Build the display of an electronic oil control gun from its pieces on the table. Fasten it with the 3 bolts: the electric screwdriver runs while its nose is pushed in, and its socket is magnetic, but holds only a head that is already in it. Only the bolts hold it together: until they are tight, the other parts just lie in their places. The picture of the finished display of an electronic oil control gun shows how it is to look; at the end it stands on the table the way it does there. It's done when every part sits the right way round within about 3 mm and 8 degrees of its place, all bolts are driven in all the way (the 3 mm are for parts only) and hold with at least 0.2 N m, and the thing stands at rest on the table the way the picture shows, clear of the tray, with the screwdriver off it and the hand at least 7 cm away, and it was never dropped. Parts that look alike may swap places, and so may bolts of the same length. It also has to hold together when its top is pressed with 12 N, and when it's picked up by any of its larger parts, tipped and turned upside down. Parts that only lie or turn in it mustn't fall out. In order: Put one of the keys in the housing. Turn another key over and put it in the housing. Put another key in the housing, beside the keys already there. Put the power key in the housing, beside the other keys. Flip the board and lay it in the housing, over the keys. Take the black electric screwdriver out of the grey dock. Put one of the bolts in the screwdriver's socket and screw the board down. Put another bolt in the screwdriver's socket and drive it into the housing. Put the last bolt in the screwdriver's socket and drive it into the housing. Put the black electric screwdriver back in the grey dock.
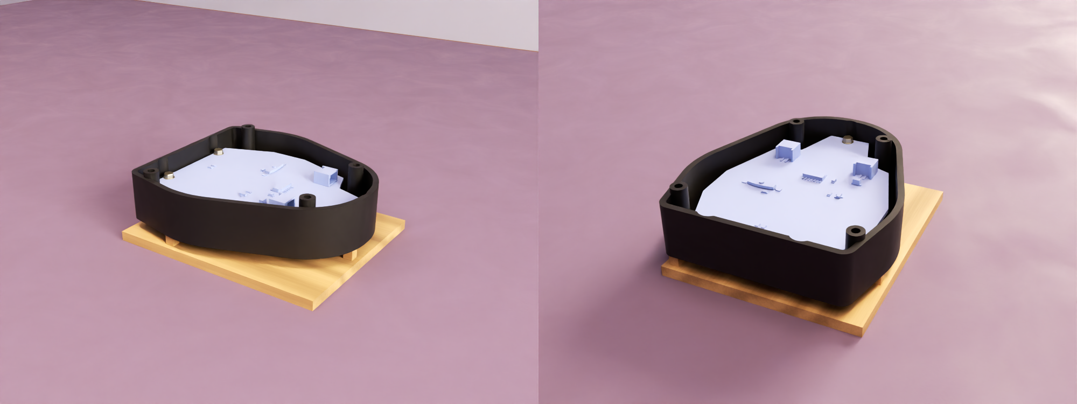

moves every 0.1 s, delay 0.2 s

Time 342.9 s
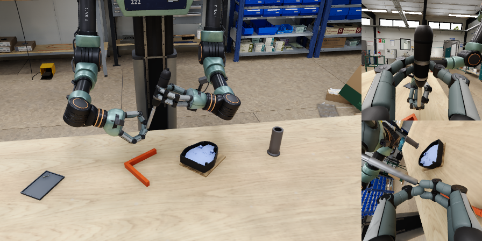C532 R469646474587543525480577439000t500496629i512504631m488503630e410607537 L484610475406468486485501599024t500521645i512479645m488479646e529609560

R500500501508491498500
R500500500507491498500 L500499501
R500499501505492499500t500503498
R500498501503496500500m500497499
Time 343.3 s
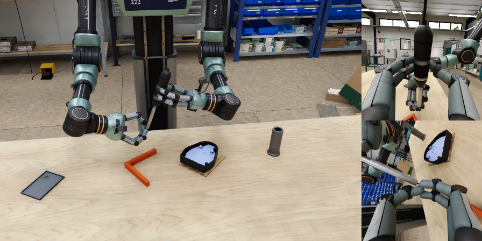C532 R469647474583537541490583446000t500496629i512504631m488503630e413603526 L484611475406468486485501599024t500521645i512479645m488479646e529609560

R501498502501499500500i500496498 L500499502
hold
Ri500497498
hold
